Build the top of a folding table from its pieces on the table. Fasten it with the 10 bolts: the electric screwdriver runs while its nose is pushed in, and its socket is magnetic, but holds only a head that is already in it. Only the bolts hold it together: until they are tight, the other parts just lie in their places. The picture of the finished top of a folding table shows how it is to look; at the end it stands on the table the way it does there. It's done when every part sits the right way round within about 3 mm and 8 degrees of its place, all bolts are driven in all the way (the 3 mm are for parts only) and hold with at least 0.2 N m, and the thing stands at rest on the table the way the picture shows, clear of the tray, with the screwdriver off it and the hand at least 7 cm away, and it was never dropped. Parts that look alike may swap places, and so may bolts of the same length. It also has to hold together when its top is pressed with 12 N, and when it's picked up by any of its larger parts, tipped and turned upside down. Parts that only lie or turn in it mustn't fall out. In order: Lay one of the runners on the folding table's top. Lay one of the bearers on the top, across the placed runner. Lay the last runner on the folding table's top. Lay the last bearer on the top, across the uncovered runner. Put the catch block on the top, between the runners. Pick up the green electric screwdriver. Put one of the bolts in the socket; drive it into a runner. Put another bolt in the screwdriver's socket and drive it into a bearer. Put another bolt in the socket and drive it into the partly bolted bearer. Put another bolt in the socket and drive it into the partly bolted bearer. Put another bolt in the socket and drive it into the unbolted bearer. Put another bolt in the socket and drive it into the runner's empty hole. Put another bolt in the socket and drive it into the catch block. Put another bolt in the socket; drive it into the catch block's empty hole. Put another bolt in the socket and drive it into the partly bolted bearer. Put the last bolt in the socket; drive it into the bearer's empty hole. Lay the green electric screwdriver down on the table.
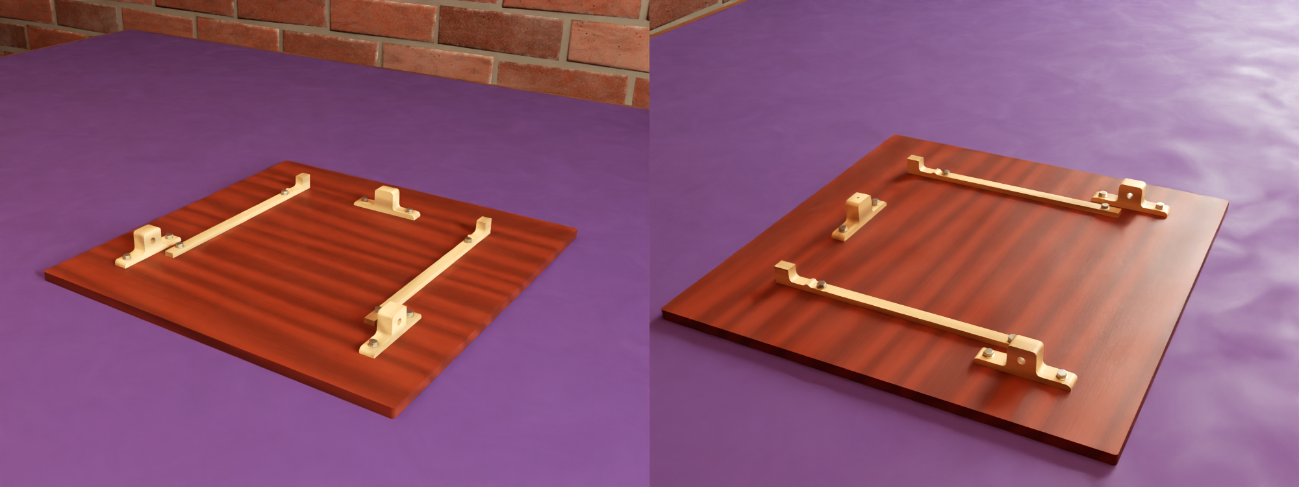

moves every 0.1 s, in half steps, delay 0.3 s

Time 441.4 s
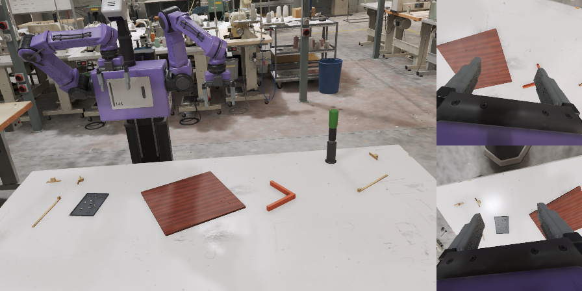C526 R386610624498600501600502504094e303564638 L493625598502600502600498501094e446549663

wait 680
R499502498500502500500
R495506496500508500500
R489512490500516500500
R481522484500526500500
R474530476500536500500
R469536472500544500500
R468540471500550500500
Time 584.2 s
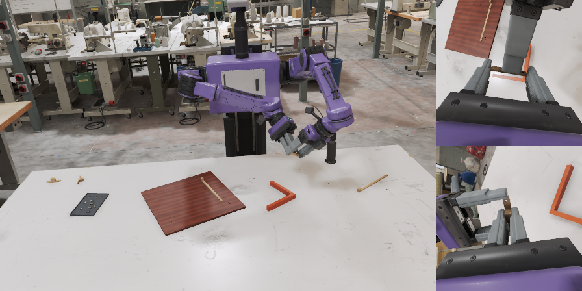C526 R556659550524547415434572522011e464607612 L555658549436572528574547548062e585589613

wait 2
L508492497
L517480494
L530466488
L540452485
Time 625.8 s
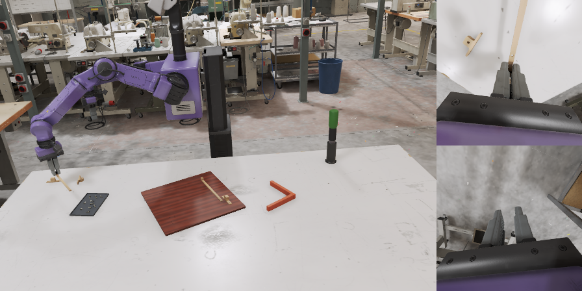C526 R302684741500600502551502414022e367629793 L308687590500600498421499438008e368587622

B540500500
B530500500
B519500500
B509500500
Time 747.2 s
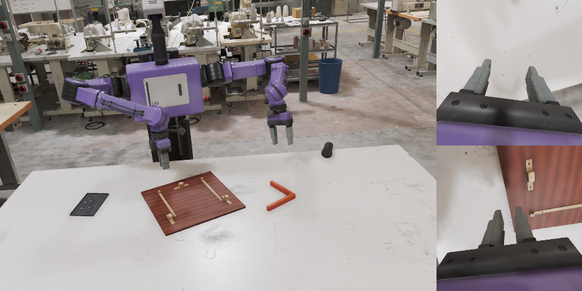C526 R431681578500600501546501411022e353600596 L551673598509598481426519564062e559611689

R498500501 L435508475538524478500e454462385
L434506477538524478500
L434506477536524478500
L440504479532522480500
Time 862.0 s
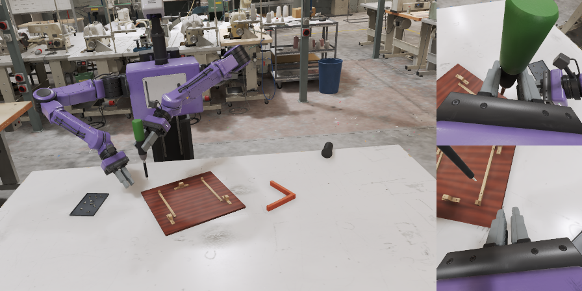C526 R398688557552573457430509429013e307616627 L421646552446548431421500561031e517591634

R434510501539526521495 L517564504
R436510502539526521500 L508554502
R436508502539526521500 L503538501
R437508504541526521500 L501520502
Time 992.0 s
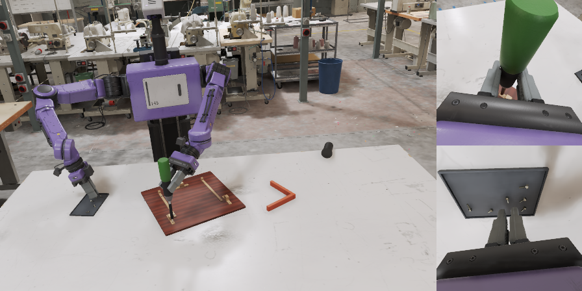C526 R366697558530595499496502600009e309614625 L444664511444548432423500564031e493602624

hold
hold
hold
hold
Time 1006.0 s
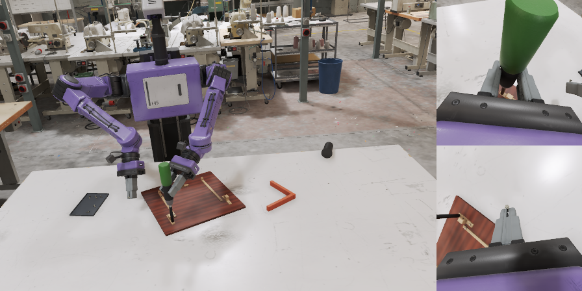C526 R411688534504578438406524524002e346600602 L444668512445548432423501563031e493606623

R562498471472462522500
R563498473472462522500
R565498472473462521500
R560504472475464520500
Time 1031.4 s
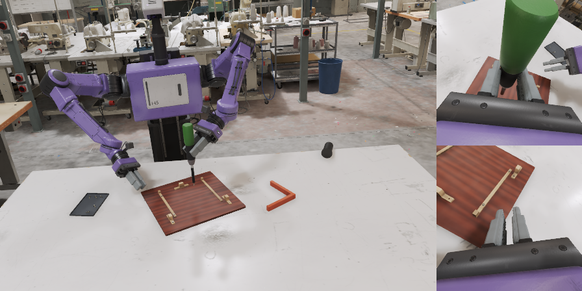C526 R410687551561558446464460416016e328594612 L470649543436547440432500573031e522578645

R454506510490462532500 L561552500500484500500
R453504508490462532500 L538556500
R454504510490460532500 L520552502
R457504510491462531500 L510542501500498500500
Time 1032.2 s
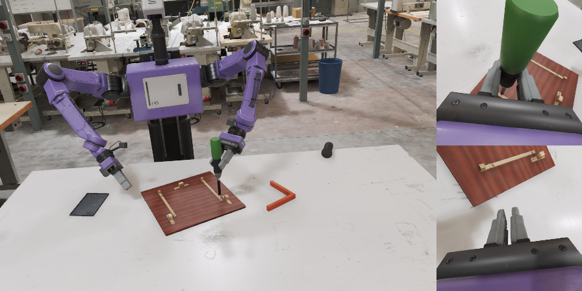C526 R398688553557573462512447416012e323590619 L485663543444548432423500564031e533588647

R453504508490462532500
R451504509490462532500
R451504509490462532500e493494511
R451504509491462534500
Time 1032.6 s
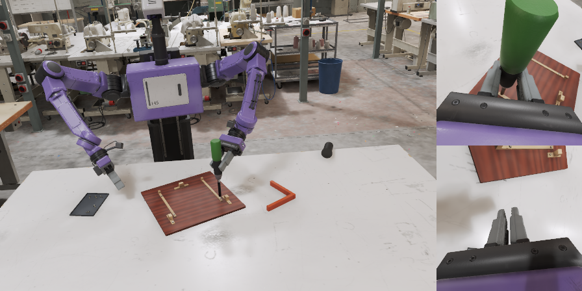C526 R390688555550581469541446426011e322588621 L486664543444548432423500564031e533589647

R453504508491462534500
R453504508491460534500
R451504509490462532500
R450502507490462532500
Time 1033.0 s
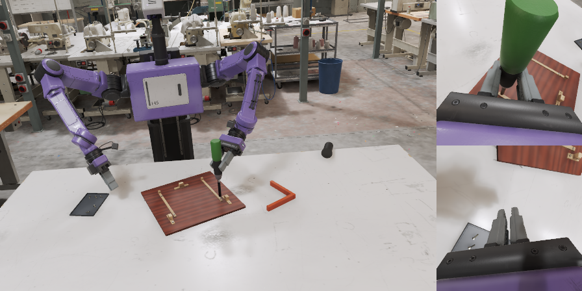C526 R384689556542587474562451438011e321586623 L485664543444548432423500564031e533589647

R453502508490462532500
R453502508490462532500e503488508
R453502508490462532500
R452502506490462532500
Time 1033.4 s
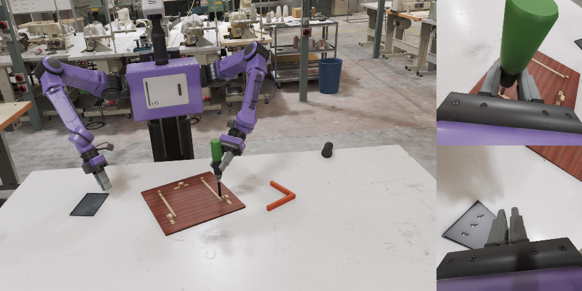C526 R377689557532592476581461456011e321584624 L486664543444548432423500564031e533589647

R451504505490462532500
R453504503490462532500
R453502503490462532500
R453500503490462532503
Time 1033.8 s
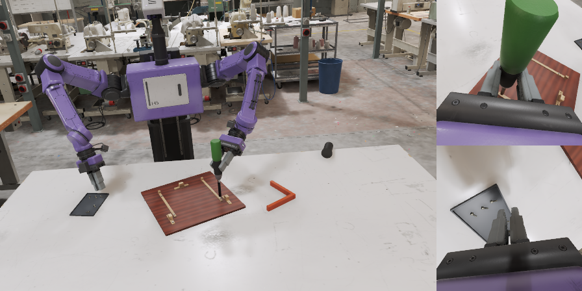C526 R370690558521595476593474476011e322582626 L486664543444548432423500564031e533589647

R454500505490462532500
R455504504490466530496e511486503
R464518503491472524500
R473534502494478518500
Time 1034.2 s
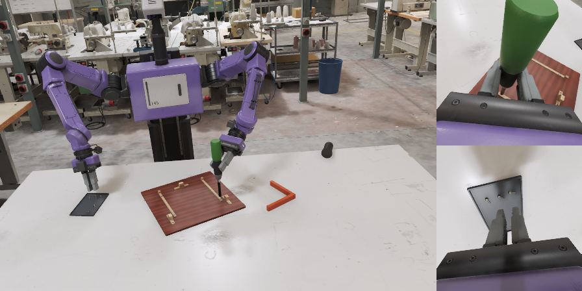C526 R362690559508596473600492500014e324579626 L486664543444548432423500564031e533589647

R483542503497486511500
R491538501
R496526500
hold
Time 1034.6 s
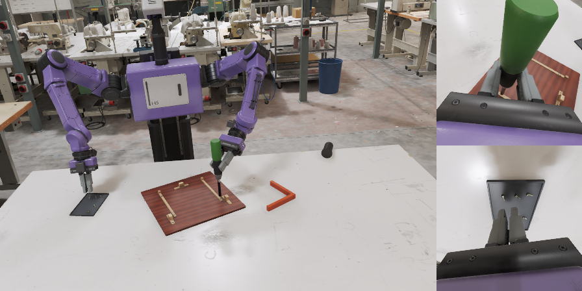C526 R358695559502596471599501512009e326579624 L486664543444548432423500564031e533589647

hold
hold
hold
hold
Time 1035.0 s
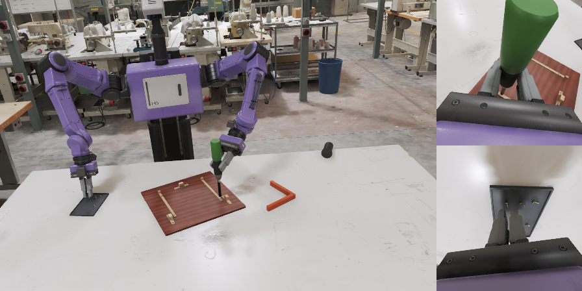C526 R358698559502596471599502512009e327580622 L486664543444548432423500564031e533589647

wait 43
R501502502
R500508500 L501500502
R500512500 L501502502
R500514500 L501504502
R500514500 L501504502
R498512501 L501504502
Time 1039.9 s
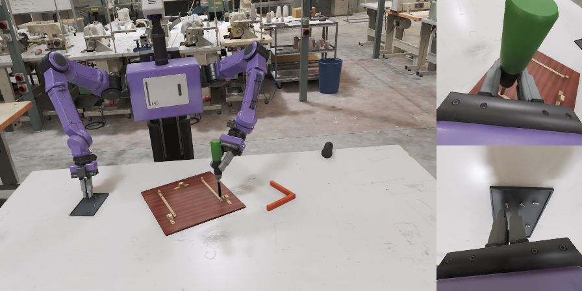C526 R358699559502596471599502512009e328580621 L486664543444548432423500564031e533589647

hold
R500504500
hold
L500504500
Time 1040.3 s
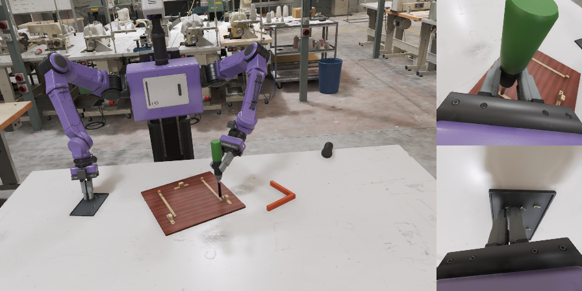C526 R358701559502596471599502512009e329581620 L486665543444547432423500564031e534590647

R500504500500500500491
hold
hold
L500504500
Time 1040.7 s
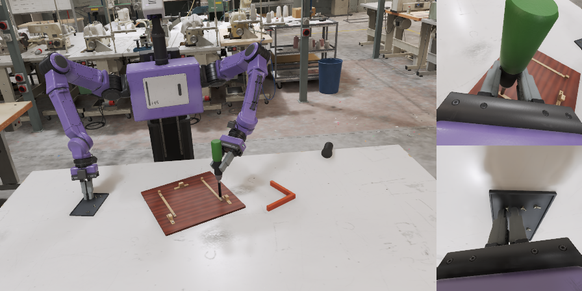C526 R358701559502596471599502512009e329581620 L486665543444547432423500564031e534590647

R500502500
R500496500
R502488499
R501474497
R502464499
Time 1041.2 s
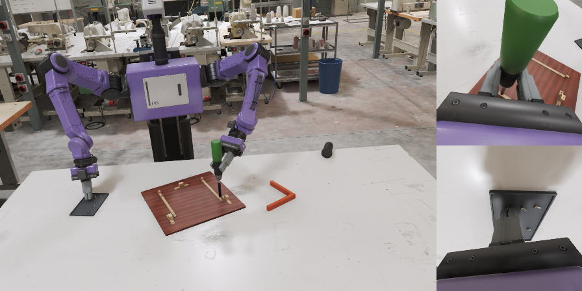C526 R358701559502596471599502512002e329581620 L486665543444547432423500564031e534590647

R502464499e484488524
R502468499
hold
R500488500
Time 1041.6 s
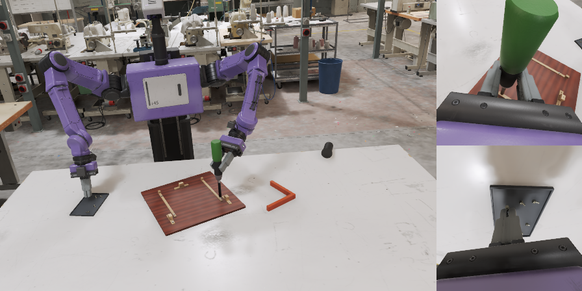C526 R358695559502595470599502512002e328579623 L486665543444547432423500564031e534590647

hold
hold
hold
hold
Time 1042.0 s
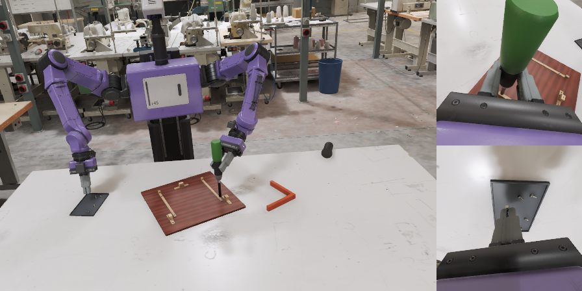C526 R358693559502596470599502512002e326578625 L486665543444547432423500564031e534590647

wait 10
L499504503
L499504506
hold
hold
L500504504
hold
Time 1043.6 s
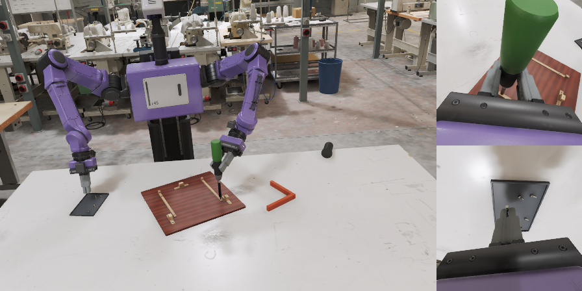C526 R358693559502596471599502512002e326578625 L486665543444547432423501564031e535590647

hold
hold
hold
hold
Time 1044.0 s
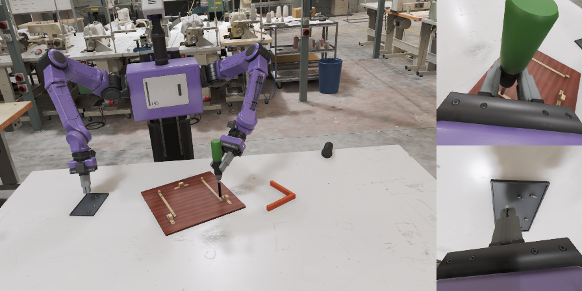C526 R358693559502596470599502512002e326578625 L486665543444547432423500563031e535591648

hold
hold
hold
hold
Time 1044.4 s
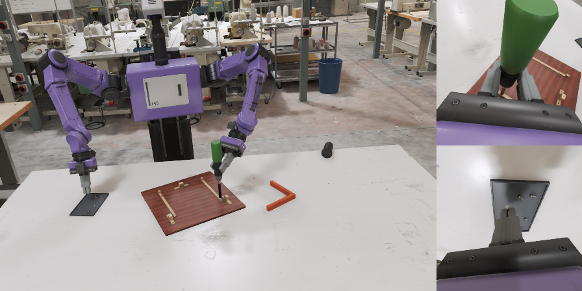C526 R358693559502596471599502512002e326578625 L486666543444547432423500564031e535591647

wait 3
L500498500
L499498498
hold
hold
L500496500
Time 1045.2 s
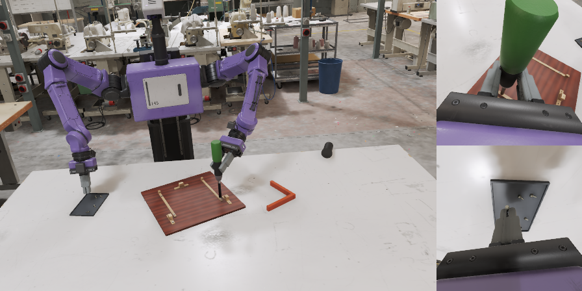C526 R358693559502596471599502512002e326578625 L486666543444548432423500564031e534590647

hold
hold
hold
hold
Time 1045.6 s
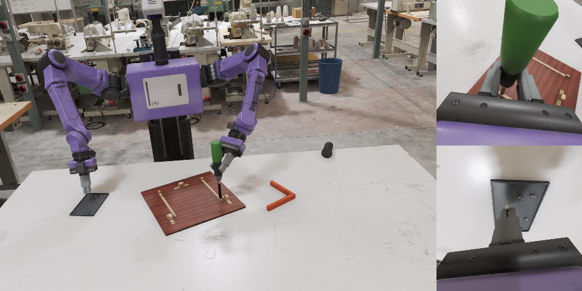C526 R358693559502596471599502512002e326578625 L486666543444548432423500564031e534590647

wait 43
R503488501 L500504500
R506472501500502500500 L501512502
R528462499507510496500 L501516502
R558462499514518492500e515492493 L501514502
R587474496520526487500 L500516500
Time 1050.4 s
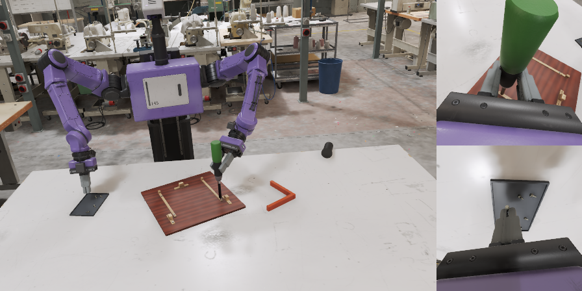C526 R358692559502596471599502512002e326577626 L486666543444548432423500564031e534591647

R607488495527532486500 L502514499
R615496492529536482500e551516449
R619500494529538482500
R622500495529538482500e553526448 L500510500
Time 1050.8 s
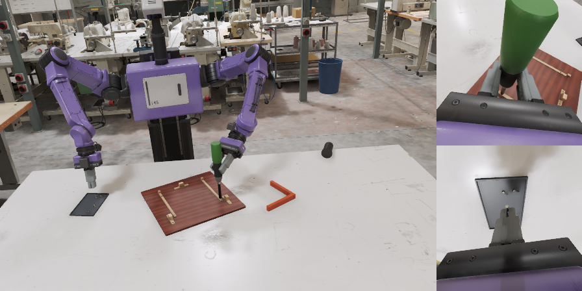C526 R369687558503598478600497500002e331576623 L486667543444547432423500564031e535592646

R624502496529538482500
R625502493530538479500
R627504492530538479500 L501512497
R627502492530538479500
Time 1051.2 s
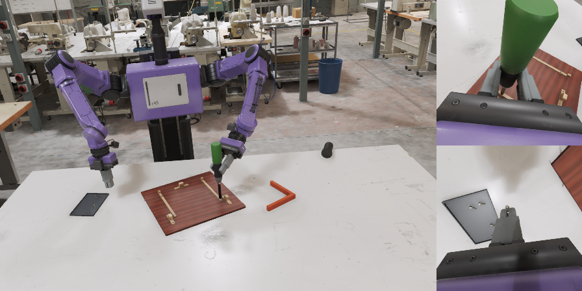C526 R386688557509599493597490478002e340579615 L486667543444547432423500564031e535592646

R628500494529538482500
R626498495529538482500e558540464
R626498495529540482500
R627498492528540480500
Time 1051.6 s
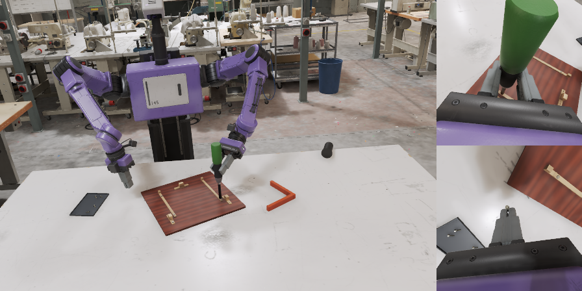C526 R405688556519598506589486457002e350584607 L486668543444548432423500564031e535592646

R628498486528540480500
R628500486528538480500 L500510500
R628500486528538480500
R628500486529538482500 L500512500
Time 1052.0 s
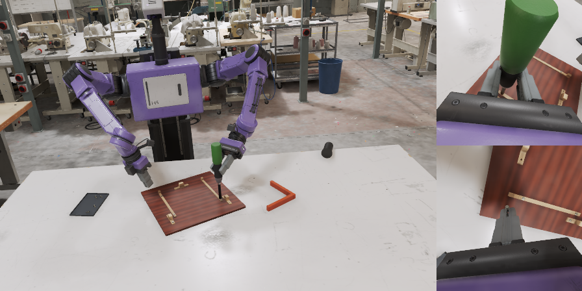C526 R425688556530594516576486437002e360591602 L486668543444548432423500564031e534592646

R627496485529540482500
R625496486529538482500e564562489
R619498487526538481500 L500512500
R606510488523534484500
